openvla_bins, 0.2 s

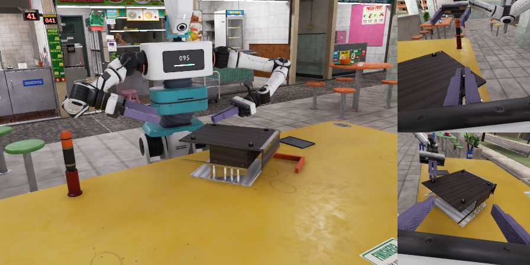R -154 -61 1128, 93 26 26, 19 27 -94, 128. L 69 -58 1333, -84 40 -35, -49 -33 80, 6. Base. Camera 500, -4 -96 -29

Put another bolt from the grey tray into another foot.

128 128 128 128 128 128 255 129 129 128 128 125 127 0 128 128 128
